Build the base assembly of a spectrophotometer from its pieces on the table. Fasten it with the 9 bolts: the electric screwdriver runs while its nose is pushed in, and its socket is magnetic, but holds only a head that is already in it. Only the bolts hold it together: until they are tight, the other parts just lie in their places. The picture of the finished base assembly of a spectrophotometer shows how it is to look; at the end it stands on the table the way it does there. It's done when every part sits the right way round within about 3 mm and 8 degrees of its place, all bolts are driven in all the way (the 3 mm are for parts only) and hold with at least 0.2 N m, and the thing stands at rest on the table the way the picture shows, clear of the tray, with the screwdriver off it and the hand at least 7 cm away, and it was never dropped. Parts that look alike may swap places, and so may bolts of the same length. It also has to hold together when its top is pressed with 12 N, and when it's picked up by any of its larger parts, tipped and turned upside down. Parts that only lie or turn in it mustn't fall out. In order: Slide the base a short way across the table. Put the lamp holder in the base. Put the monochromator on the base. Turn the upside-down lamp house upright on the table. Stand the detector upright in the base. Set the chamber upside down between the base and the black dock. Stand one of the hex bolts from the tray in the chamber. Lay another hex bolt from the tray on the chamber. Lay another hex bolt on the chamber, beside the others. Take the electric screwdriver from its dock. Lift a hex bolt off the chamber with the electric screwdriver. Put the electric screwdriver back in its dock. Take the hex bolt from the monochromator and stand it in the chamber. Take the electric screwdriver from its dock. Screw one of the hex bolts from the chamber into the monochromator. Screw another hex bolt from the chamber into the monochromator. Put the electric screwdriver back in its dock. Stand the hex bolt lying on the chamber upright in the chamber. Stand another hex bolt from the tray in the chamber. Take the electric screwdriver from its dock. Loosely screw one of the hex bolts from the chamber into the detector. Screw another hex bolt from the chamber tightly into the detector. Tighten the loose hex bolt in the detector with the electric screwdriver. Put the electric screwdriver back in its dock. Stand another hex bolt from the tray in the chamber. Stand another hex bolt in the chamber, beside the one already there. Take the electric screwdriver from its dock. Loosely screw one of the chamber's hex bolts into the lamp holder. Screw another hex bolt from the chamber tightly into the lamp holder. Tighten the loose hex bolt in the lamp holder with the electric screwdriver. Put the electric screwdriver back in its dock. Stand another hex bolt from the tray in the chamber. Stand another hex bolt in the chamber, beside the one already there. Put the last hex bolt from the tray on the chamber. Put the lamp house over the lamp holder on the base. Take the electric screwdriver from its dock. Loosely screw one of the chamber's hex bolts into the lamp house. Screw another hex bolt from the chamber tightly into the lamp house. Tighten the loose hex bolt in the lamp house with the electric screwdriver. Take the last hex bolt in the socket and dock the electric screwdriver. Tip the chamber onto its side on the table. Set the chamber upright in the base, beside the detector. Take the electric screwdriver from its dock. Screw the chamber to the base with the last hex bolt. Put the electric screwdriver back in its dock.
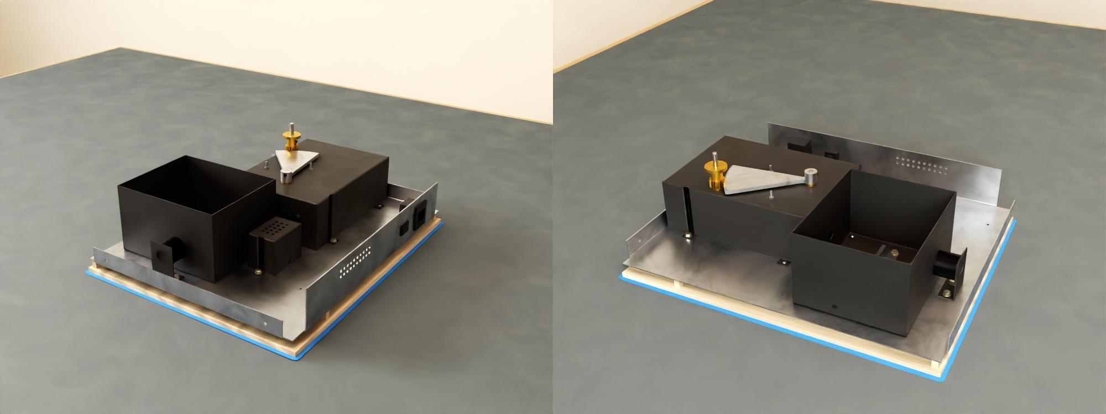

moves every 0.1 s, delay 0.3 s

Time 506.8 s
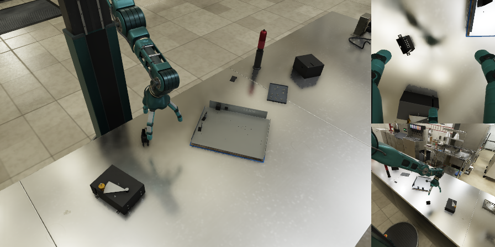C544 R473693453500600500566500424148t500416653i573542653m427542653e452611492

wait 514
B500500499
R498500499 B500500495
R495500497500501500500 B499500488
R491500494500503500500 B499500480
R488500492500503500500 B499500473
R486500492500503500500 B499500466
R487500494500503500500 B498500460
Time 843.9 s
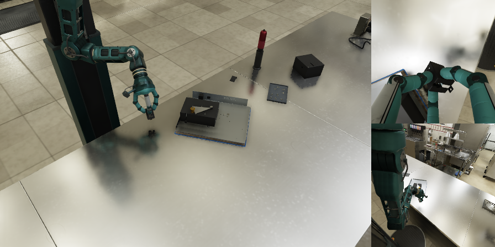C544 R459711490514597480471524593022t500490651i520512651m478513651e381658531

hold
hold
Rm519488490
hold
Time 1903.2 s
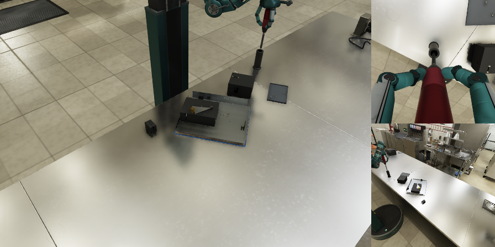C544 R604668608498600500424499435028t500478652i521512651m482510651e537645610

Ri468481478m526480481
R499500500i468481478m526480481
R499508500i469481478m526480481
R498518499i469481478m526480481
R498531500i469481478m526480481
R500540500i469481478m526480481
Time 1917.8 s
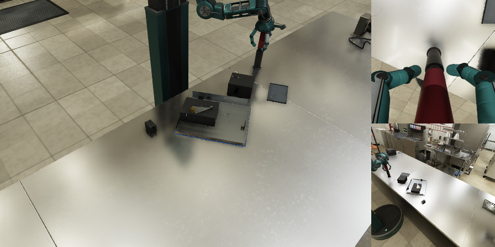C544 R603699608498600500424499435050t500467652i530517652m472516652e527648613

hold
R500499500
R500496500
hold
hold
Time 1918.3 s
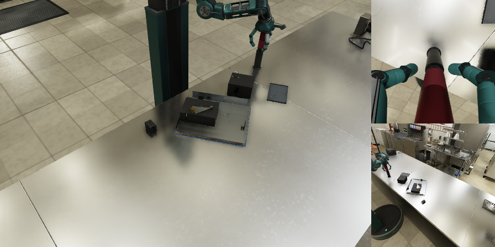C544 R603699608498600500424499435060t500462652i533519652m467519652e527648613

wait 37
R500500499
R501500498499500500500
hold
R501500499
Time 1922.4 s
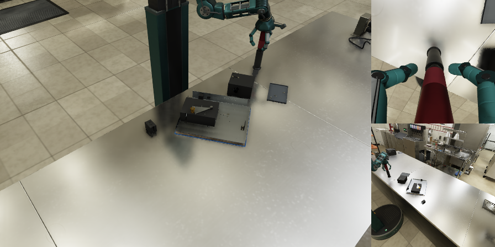C544 R603698608498600500424499435060t500462652i533519652m467519652e527648613

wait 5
R500501500
R500502500
hold
R500502500
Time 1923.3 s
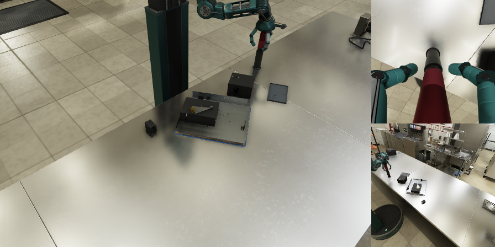C544 R603698608498600499424498435060t500462652i533519652m467519652e528648613

hold
R500502500
R500502500
R499503500
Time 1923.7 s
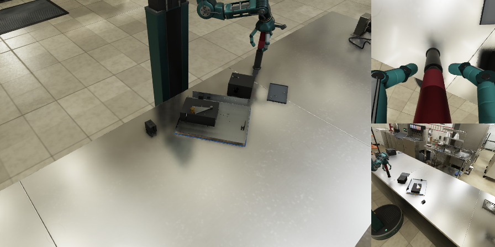C544 R603699608498600499424498435060t500462652i533519652m467519652e528648613

hold
R499503500
R500500500
hold
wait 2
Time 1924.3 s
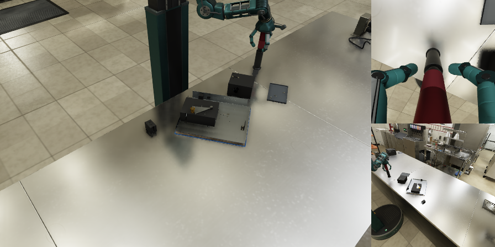C544 R603699608498600499424498435060t500462652i533519652m467519652e527648613

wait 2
Rt500503500i498499500m502499500
Rt500505500i496498500m504498500
Rt500505500
Rt500505500i496498500m504498500
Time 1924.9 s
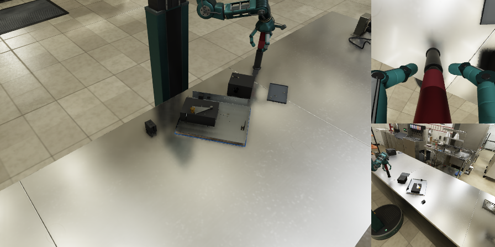C544 R603699608498600499424498435059t500462652i533519652m467519652e527648613

Rt500505500i496498500m504498500
Rt500505500i496498500m504498500
Rt500505500i496498500m504498500
Rt500505500i496498500m504498500
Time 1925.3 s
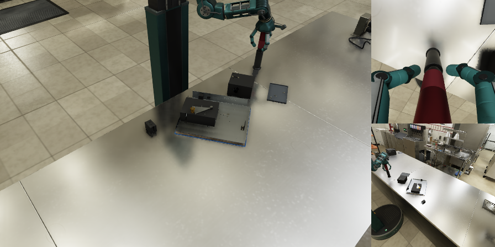C544 R603699608498600499424498435048t500469652i528516652m471517652e527648613

Rt500505500i496498500m504498500
Rt500505500i496498500m504498500
Rt500505500i496498500m504498500
Rt500499500i496498500m504498500
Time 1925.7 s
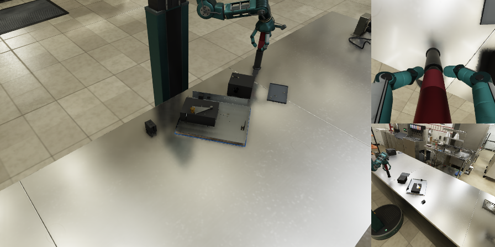C544 R603699608498600499424498435037t500475652i524514652m476514652e527648613

Ri501500500m504498500
Rt500507497i493496497m506496497
Rt500519493i481489490m519489490
Rt500528486i469482480m530483480
Rt500528485i467481478m532482478
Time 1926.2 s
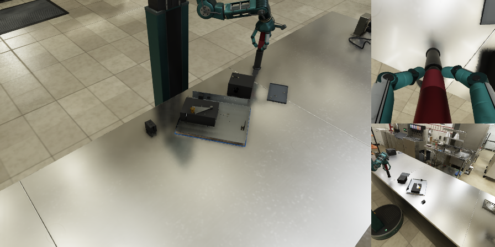C544 R603699608498600499424498435032t500476653i522513652m479512653e527648613

hold
Ri468482478
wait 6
Ri468482478
Ri468482478
Ri468482478m531483478
Ri468482478
Ri468482478
Ri468482478
Ri468483478
Ri468483478
Ri468483478
Ri468483478
Ri468483478
Ri468483478
Rt500528484i468483478
Ri468483478m531483478
Ri468483478m531483478
Ri468483479m531483479
Ri468483479m531483479
Ri467483479m531483479
Ri467483478m531483478
Ri467483478m531483478
Ri467483479m531483479
Ri467483479m531484479
Ri467483479m531484479
Ri467483478m531484478
Ri467483478m531484478
Ri467484479m531484479
Ri467484478m531484479
Ri467484478m531484479
Ri467484478m531484479
Ri467484478m531484479
R500500499i467484478m531484479
R500497499i467484478m531484479
R500492499i467484478m531484479
R501482500i467484478m531484479
R501471500i467484478m531484479
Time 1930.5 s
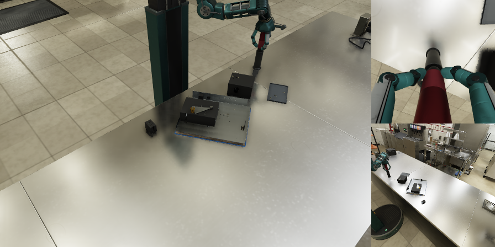C544 R603699608498600500424498435028t500478652i520512652m481511652e527648613

R500461500i467484478m531484479
R500453500i467484478m531484479
R500449501500500499500i467484478m531484479
R499448501i467484478m531484479
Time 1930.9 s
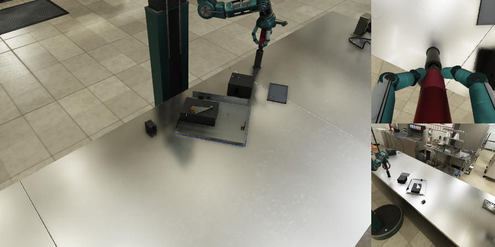C544 R603690607498600499424498435028t500478652i520512652m481511652e529648612

R494460494500504499500i467484478m531484479
R488476484500510500500i467484478m531485479
R483491476501515500500i467484478m531485479
R481500472500518500500i467484478m531485479
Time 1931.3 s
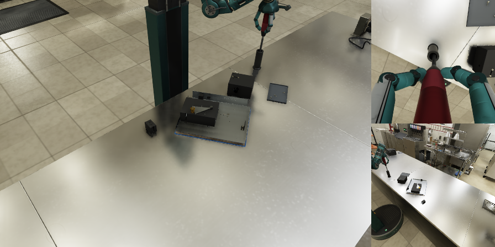C544 R603669607500600499424500435028t500478652i520512652m481511652e535646611

R480504470500519500500i467484478m532485479
R480505470500519500500i467484478m532485479
R480505470500519501500i467485478m532485479
R480505471499519501500i467485478m532485479
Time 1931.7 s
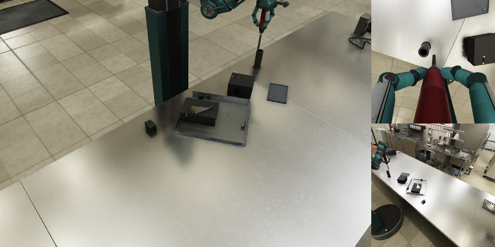C544 R596666597500600500411500455028t500478652i520512652m481511652e529648609

R480505471499519500500i466485478m532485479
R480506471499519500500i466485478m532485479
R481506471500519500500i466485478m532485479
R481505470500518500500i466485478m532485479
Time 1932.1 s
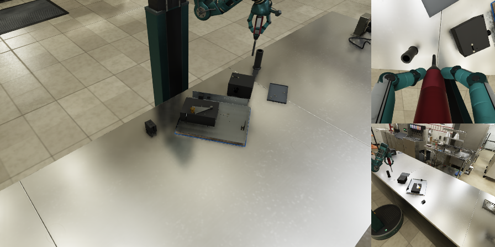C544 R587669584500600500402500482028t500478652i520512652m481511652e522649609

R480505470499518500500i466485478m532485479
R480505470499519501500i466485478m532485479
R481505472499518501500i466485478m532485479
R483505473499517500500i466485478m532485479
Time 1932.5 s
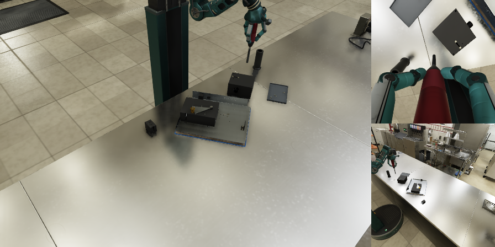C544 R578672572500600500400500510028t500478652i520512652m481511652e518650610

R486504478500514500500i466485478m532485479
R489502484500510500500i466485478m532485479
R494500491499506500500i466485478m532486479
Ri466485478m532486479
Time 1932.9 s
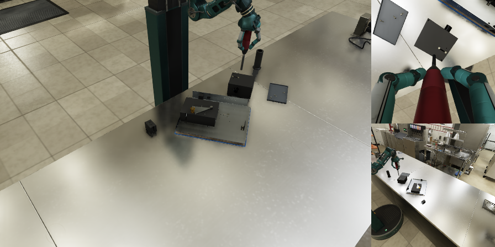C544 R570674560500600500407500536028t500478652i520512652m481511652e516650609

Ri466485478m532486479
R500499501i466485478m532486479
Ri466485478m532486479
Ri466485478m532486479
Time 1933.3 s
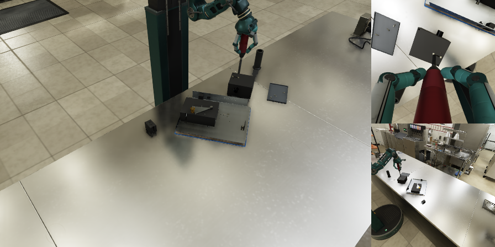C544 R568675557500600500410500543028t500478652i520512652m481511652e516650609

Ri466485478m532486479
Ri466485478m532486479
Ri466485478m532486479
Ri466485478m532486479
Ri466485478m532486479
Ri466485478m532486479
Ri466485478m532486479
Ri466485478m532486479
Ri466485478m532486479
Ri466485478m532486479
Ri466485478m532486479
Ri466485478m532486479
Ri466485478m532486479
Ri466485477m532486479
Ri466485477m532486479
Ri466485477m532486479
Ri466485477m532486479
Ri466486477m532486479
Ri466486477m532486479
Ri466486477m532486479
Ri466486477m532486479
Ri466486477m532486479
Ri465486477m532486479
Ri465486477m532486479
Ri465486477m532486479
Ri465486477m532486479
Ri465486477m532486479
Ri465486477m532486479
Ri465486477m532486479
Ri465486477m532486479
Ri465486477m532486479
Ri465486477m533486479
Ri465486477m533486479
Ri465486477m533486479
Ri465486477m533486479
Ri465486477m533486479
R500501500i465486477m533486479
R500507500i465486477m533486479
R500512501i465486477m533486479
R500512501i465486477m533486479
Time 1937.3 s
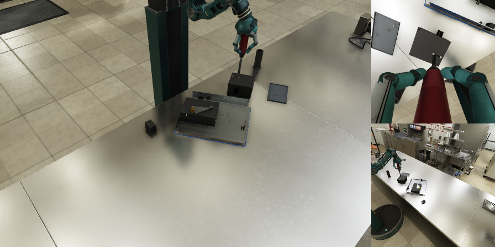C544 R568675557500600500410500543028t500478652i520512652m481511652e515650609

R500508501500500499500i465486477m533486479
Ri465486477m533486479
Ri465486477m533486479
R500499500500500500500i465486477m533486479
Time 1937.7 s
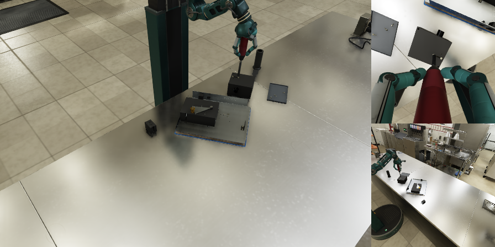C544 R568680557500600500410500543028t500478652i520512652m481511652e514650611

Ri465486477m533486479
Ri465486477m533486479
Ri465486477m533487479
Ri465486477m533487479
Ri465486477m533487479
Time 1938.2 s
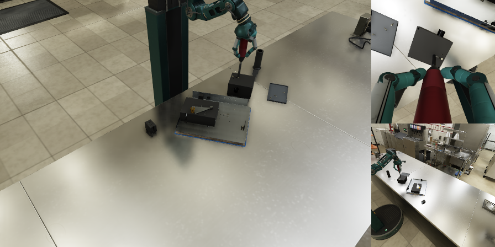C544 R568681557501600500410501543028t500478652i520512652m481511652e514650611

R499500500i465486477m533487479
R499501500i465486477m533487479
R500502500i465486477m533487479
R500501500i465486477m533487479
Ri465486477m533487479
Ri465486477m533487479
Ri465486477m533487479
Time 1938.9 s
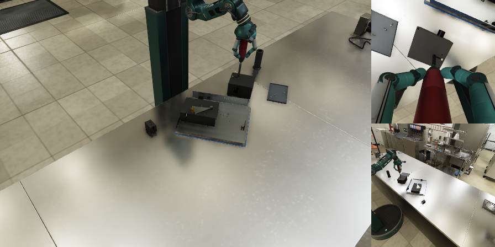C544 R568681557501600500410501543028t500478652i520512652m481511652e513650612

Ri465486477m533487479
Rt500527484i465486477m533487479
Ri465486477m533487479
Ri465486477m533487479
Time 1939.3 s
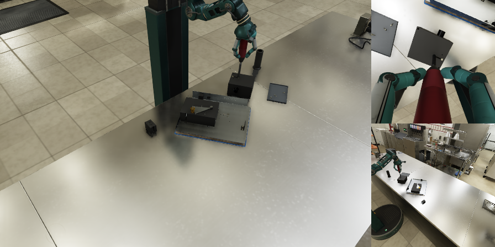C544 R568681557501600500410501543028t500478652i520512652m481511652e513650612

Rt500527485i465486477m533487479
Ri465486477m533487479
R500500500i464486477m533487479
Ri464486477m533487479
